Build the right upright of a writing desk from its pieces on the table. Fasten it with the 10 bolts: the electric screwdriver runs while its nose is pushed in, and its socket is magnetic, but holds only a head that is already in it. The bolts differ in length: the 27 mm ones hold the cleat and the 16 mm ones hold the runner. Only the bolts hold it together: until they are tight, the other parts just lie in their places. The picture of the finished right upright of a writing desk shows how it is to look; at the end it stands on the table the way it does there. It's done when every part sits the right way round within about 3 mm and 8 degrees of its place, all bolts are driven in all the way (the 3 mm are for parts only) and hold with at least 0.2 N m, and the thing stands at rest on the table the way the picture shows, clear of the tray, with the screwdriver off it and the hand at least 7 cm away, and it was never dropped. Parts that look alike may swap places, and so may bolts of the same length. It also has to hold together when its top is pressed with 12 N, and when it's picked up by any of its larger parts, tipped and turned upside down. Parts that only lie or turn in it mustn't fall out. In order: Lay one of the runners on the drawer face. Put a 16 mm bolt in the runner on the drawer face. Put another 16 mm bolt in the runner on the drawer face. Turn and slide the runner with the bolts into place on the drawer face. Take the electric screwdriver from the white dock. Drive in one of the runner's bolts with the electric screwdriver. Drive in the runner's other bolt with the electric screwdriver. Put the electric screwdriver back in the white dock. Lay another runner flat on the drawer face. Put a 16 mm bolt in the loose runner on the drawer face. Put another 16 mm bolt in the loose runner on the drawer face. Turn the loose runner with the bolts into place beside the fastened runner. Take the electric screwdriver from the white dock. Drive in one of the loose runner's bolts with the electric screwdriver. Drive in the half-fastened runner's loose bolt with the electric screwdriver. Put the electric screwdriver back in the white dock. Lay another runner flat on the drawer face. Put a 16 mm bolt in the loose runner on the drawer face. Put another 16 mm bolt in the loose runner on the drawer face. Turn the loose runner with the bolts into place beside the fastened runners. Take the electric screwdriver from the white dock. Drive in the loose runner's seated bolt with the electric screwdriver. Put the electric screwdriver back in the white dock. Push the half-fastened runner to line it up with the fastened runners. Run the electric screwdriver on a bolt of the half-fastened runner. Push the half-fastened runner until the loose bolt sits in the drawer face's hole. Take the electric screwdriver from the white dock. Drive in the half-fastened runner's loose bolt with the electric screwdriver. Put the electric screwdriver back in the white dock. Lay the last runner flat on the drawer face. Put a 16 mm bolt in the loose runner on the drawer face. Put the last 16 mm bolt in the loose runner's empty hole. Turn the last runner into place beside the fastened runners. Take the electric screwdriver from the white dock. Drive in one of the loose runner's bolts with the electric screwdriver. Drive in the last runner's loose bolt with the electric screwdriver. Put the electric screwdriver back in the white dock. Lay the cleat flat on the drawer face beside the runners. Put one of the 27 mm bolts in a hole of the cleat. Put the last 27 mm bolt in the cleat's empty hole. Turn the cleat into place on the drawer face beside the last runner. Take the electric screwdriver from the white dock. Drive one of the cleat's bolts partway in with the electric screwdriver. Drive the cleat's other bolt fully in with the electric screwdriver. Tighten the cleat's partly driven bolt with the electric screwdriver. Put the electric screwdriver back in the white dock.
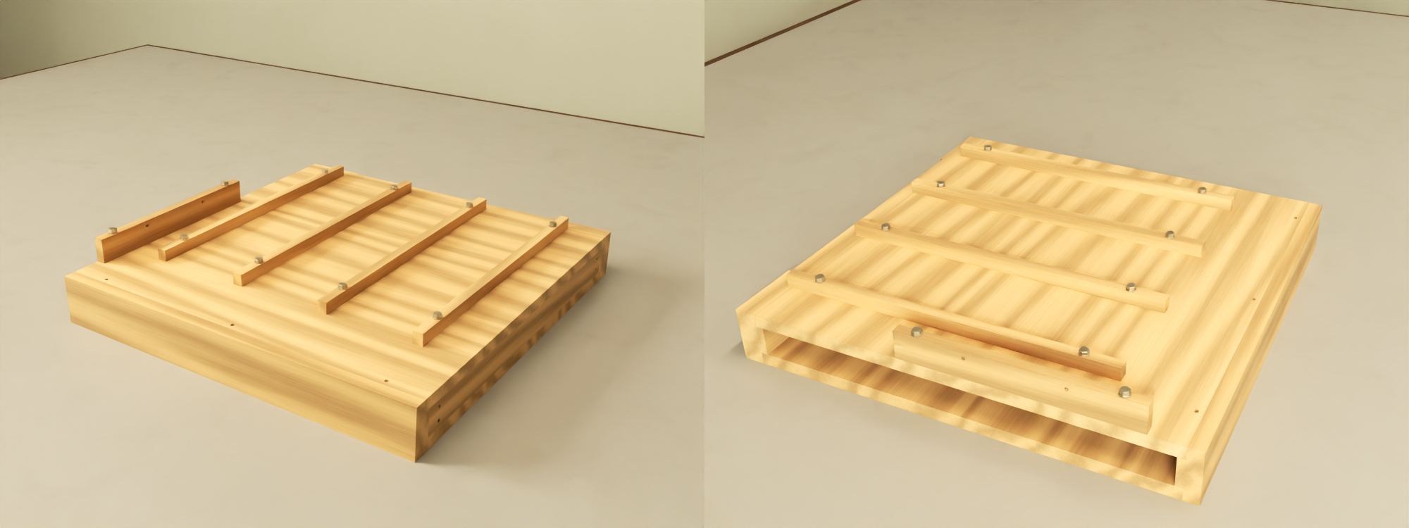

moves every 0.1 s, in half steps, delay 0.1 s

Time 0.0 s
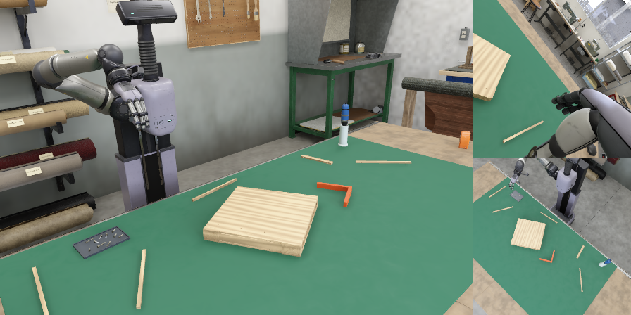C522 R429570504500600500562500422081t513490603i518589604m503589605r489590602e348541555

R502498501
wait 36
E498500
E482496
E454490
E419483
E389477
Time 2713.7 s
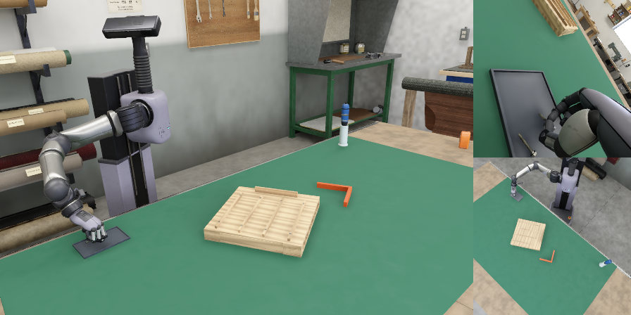C522 R387662493500600499594500465000t515534591i516545590m506537556r492535550e335605565

Ri500499500
Rr500500501
hold
hold
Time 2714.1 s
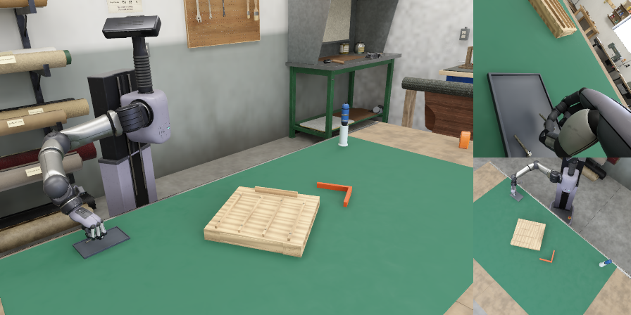C522 R387660493499600500594500465000t515534591i516546590m506536557r492534551e335604566

hold
Rt500501499
hold
hold
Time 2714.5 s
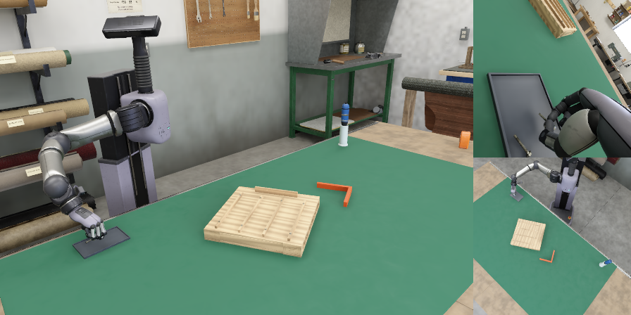C522 R387660493499600500594500465000t515534590i516546591m506536557r492535551e335604566

hold
hold
hold
hold
hold
hold
hold
hold
Rm500500501
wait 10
E511500
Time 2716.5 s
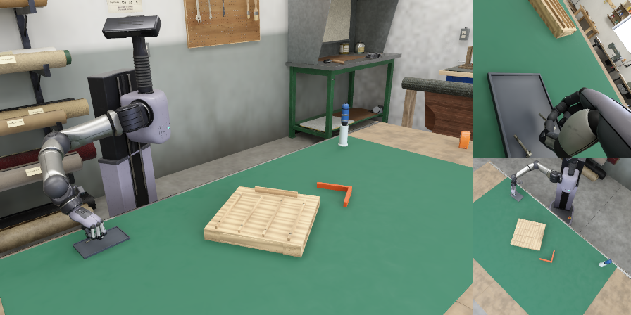C522 R387660493499600500594500465000t515534590i516546591m506536558r492535551e335604566

E536501
E569502
E601504
E625505
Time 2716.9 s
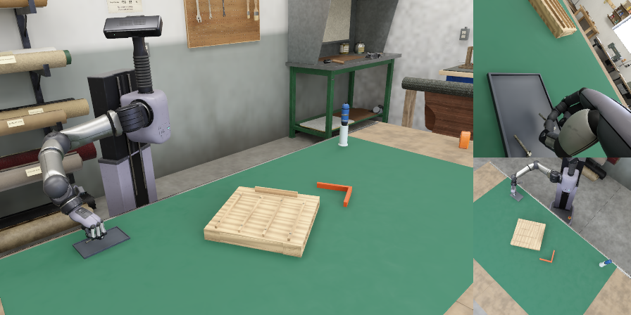C522 R387660493499600500594500465000t515534590i516546591m506536558r492535551e335604566

E637506
E634505
E617504
E588503
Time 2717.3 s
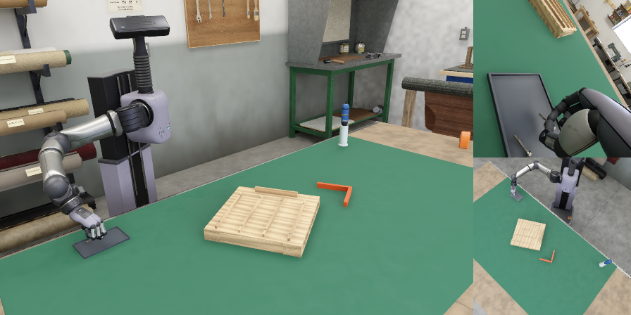C522 R387660493499600500594500465000t515534590i516546591m506536558r492535551e335604566

E552502
hold
hold
hold
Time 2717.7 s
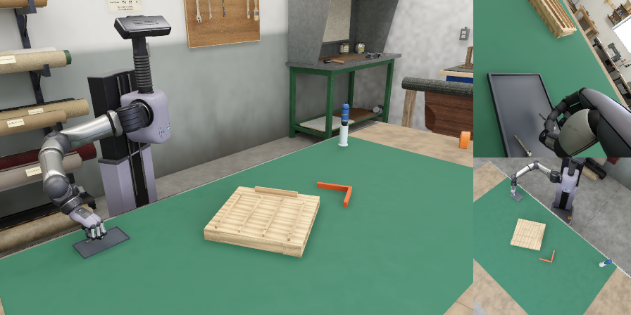C522 R387660493499600500594500465000t515534590i516546591m506536558r492535551e335604566

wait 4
R501496501
R501472501
R504442502
R511410503
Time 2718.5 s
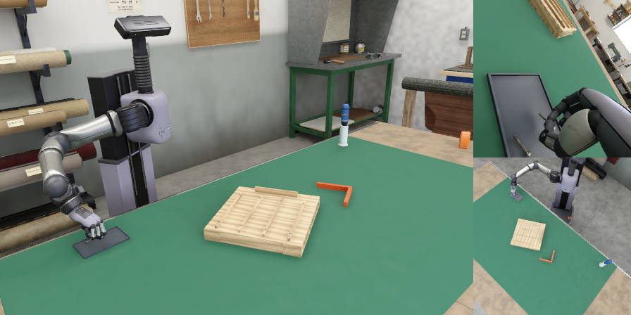C522 R387659493500600500594500465000t515534590i516546591m506536558r492535551e335604566

R524392508e497474500
R555412523497500500500
R587446538494500502500
R612478551493500504500
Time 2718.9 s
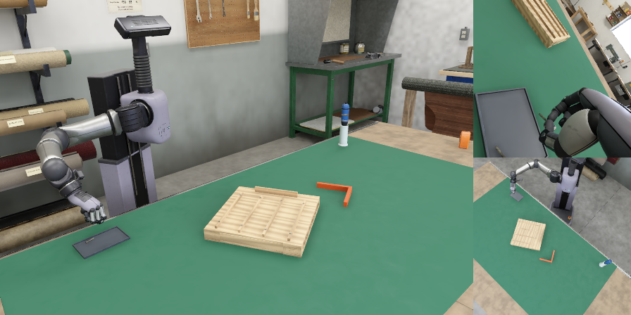C522 R390645494499600499594500465000t515534590i516546591m506536558r492535551e334600566

R626492557491500502500
R630498561491500502500
R631498563491500502500
R632498564491500502500
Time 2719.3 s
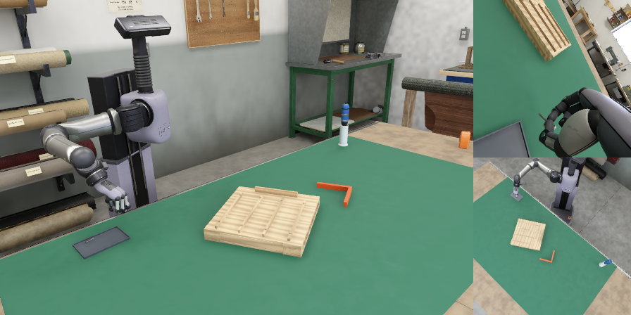C522 R408642501497600495594501465000t515534590i516546591m506536558r492535551e336596564

R632496564491500502500
R635496565491500502500
R635496565491500502500
R637496563491500502500
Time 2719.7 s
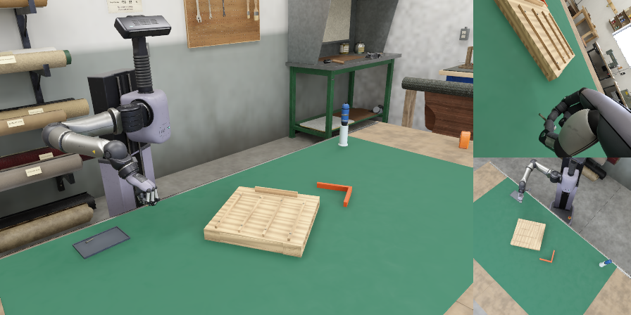C522 R428642511495599490594501465000t515534590i516546591m506536558r492535551e342593556

R635496562491500502500
R635496562491500502500i500499500
R635494565491500502500
R634494566490502501500
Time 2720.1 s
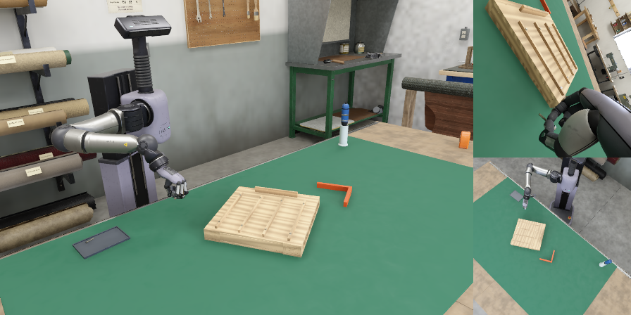C522 R449641520493599486594501465000t515534590i516546591m506536558r492535551e356593546

R632494564490502501500
R632494564490500501500
R632494564491500502500
R631494563491500502500
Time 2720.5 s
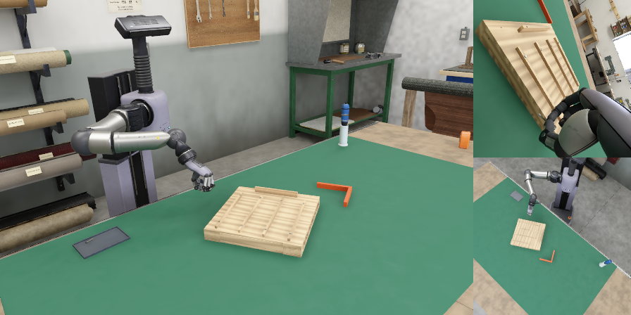C522 R470641530492598481593501464000t515534590i516546591m506536558r492535551e377594538

R629494564491500502500t499501499
R629494564491500502500
R629494564491500502500
R627498564491500502500t500501500
